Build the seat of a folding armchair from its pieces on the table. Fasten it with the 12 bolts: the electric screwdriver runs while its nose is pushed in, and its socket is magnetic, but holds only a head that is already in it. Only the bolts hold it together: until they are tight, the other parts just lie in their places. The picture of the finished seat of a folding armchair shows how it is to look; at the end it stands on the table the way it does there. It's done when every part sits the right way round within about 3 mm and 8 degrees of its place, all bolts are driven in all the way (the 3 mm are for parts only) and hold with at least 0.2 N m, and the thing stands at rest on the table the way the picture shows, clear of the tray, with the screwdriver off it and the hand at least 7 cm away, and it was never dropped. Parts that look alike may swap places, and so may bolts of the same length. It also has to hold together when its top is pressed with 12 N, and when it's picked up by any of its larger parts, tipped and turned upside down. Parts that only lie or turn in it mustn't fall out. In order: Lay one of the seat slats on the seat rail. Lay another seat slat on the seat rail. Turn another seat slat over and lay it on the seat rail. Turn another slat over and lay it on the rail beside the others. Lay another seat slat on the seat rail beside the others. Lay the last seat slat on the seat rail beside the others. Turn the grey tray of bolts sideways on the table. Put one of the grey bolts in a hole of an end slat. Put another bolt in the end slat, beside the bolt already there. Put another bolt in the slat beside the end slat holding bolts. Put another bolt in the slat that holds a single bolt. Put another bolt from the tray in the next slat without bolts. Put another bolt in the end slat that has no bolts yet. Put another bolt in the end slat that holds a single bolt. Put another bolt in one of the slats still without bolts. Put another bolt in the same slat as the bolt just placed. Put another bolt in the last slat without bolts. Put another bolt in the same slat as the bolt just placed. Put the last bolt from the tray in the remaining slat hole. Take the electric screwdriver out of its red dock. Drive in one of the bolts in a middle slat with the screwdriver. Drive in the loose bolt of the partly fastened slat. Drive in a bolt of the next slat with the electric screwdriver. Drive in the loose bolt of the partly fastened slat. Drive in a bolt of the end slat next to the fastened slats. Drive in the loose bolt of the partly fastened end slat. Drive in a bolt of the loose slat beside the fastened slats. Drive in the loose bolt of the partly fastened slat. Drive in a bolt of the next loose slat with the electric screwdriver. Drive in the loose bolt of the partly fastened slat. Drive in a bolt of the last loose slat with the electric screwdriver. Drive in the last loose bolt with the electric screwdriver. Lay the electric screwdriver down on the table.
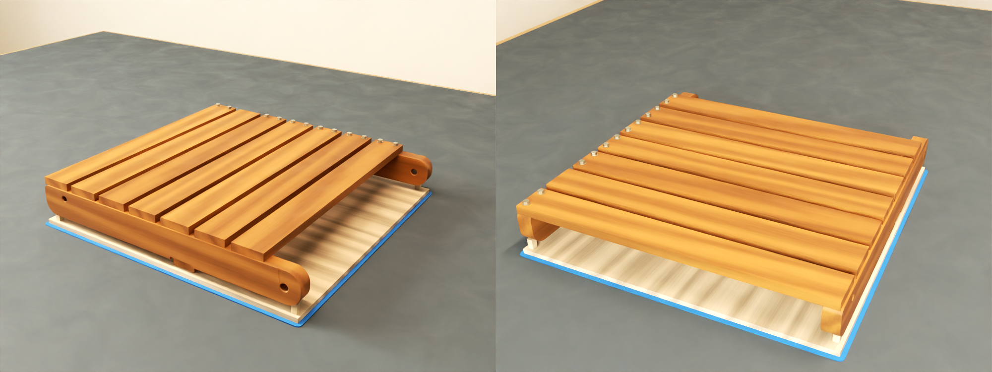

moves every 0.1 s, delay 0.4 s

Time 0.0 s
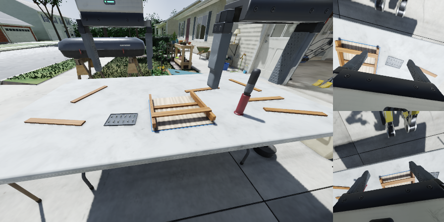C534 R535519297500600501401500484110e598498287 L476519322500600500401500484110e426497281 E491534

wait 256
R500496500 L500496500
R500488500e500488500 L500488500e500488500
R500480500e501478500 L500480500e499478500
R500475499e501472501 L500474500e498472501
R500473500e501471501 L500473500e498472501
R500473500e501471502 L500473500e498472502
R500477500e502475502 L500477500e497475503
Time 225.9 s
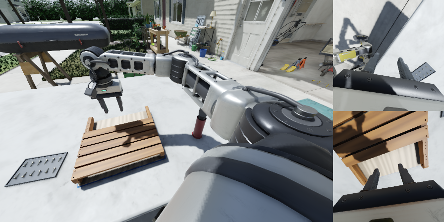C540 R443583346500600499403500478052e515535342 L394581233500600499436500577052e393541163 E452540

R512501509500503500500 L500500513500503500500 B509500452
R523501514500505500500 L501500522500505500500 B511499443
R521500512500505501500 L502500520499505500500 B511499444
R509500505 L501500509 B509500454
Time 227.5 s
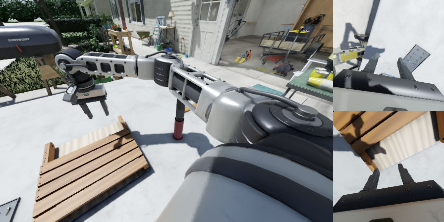C540 R431583338500600500405500468052e503535338 L394581222500600500429500570052e399538151 E452540

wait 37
R501492501500502500500
R502479501500505500500
R508467504500509500500
R519461509500513500500
R532466515500516500500
R543480519500515500500
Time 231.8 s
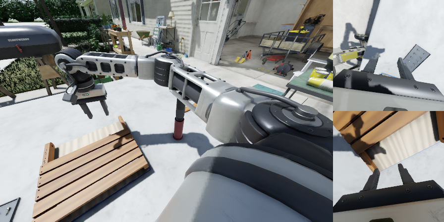C540 R431582338500600500405500469052e503534338 L394581222500600500429500570052e399538151 E452540

R549492521500514499500
R550498522499513499500
R550500522499512500500
R551501523500512500500
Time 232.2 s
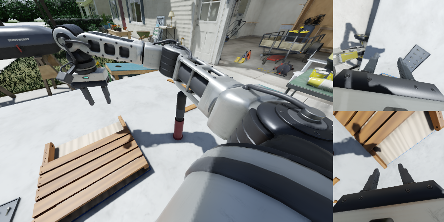C540 R439567342499600500401499487052e509528341 L394581222500600500429500570052e399538151 E452540

R551501523500513499500
R551501523500513499500
R550501523500512500500
R551501523500512500500
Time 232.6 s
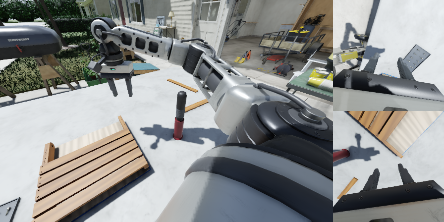C540 R460565351499600500400499506052e530529346 L394581222500600500429500570052e399538151 E452540

R551501522500512499500
R550501522500513499500
R550500522500513499500
R551499523500512500500
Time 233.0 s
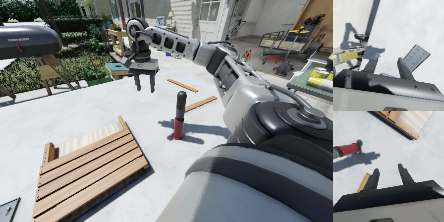C540 R482566361499600500403499525052e550531345 L394581222500600500429500570052e399538151 E452540

R551499523500512500500
R551499522500512500500
R550502522500513499500
R549507523500514499500
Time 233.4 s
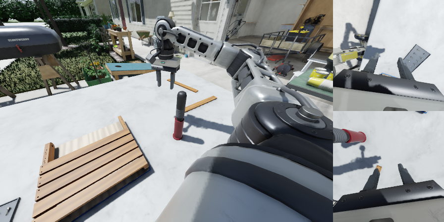C540 R503566371500600500410500543052e566532340 L394581222500600500429500570052e399538151 E452540

R543519520500515500500
R533534515500516500500
R521545510500516500500
R510552505501515500500
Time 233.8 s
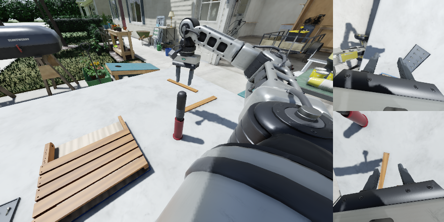C540 R525566380500600500419500558052e577532334 L394581222500600500429500570052e399538151 E452540

R503552501501512500500
R500549499500510500500
R499541499500507500500
R500533500500504500500
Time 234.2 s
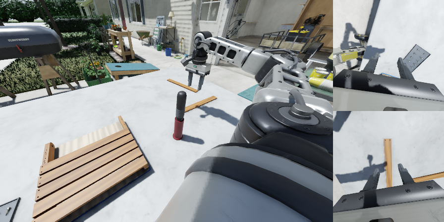C540 R540579387500600499434500575052e583533330 L394581222500600500429500570052e399538151 E452540

R500521500
R500509500
hold
hold
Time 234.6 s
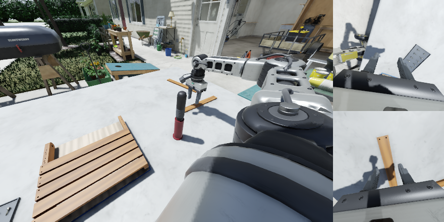C540 R541600387500600500447500585052e583535330 L394581222500600500429500570052e399538151 E452540

hold
hold
hold
hold
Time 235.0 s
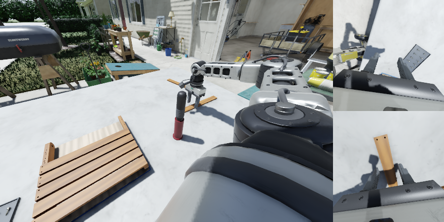C540 R541605387500600500448500585052e583535330 L394581222500600500429500570052e399538151 E452540

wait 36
R500501500
R500505500
R500509500
R500511500
R500509500
hold
R500501500
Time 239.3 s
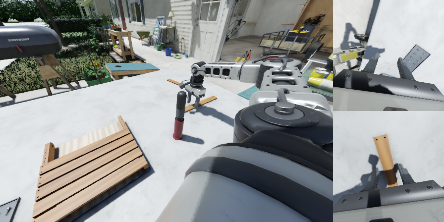C540 R541607387500600500448500585052e583535330 L394581222500600500429500570052e399538151 E452540

R500500500500500500460
R500500500500500500460
R500500500500500500490
R500500500500500500490
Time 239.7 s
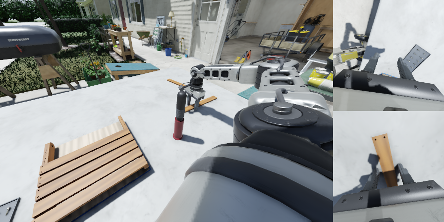C540 R541609387500600500448500585052e582536331 L394581222500600500429500570052e399538151 E452540

R500500500500500500490
R500491500
R500480500
R501466500
R501457499500500499500
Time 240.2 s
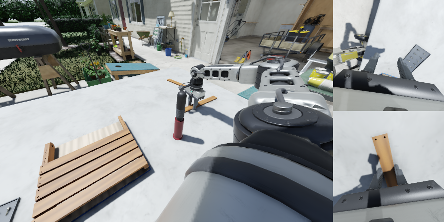C540 R541610387500600500448500585032e582536331 L394581222500600500429500570052e399538151 E452540

R499451499499500499500
R498448499499499499500
R491449495499499499500
R481454489499499499500
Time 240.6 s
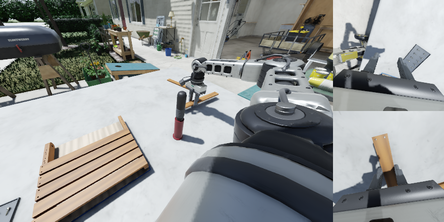C540 R541599387500600500448500585032e583535330 L394581222500600500429500570052e399538151 E452540

R468468482498499499500
R459482476
R453492473499500499500
R452497471499500499500
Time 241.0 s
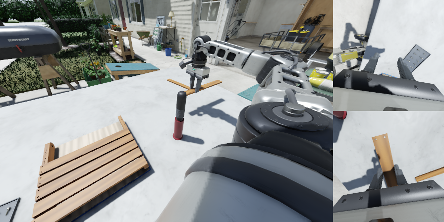C540 R538577386501600499447501585032e583533330 L394581222500600500429500570052e399538151 E452540

R452500471498499500500
R453501471498499500500e475499513
R453500471 Le500500500
R453500471e469499513
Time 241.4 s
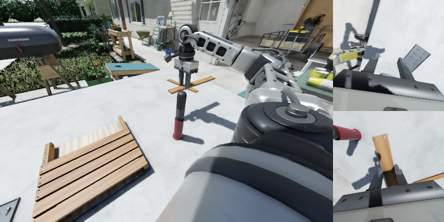C540 R521570375502600498447503585032e577534335 L394581222500600500429500570052e399538151 E452540

R453501472499499499500
R452500472
R452501471
R452500471499500500500e457496507
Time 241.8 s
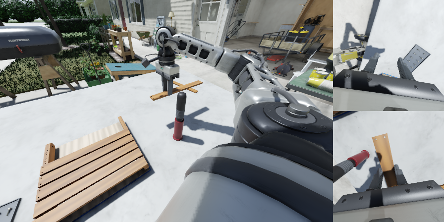C540 R500571363503600496446505584032e566535340 L394582222500600500429500570052e399538151 E452540

R453499472e457490504 Le500503500
R453499472499499500500
R453500471499499500500e454492498
R453500471e454487495
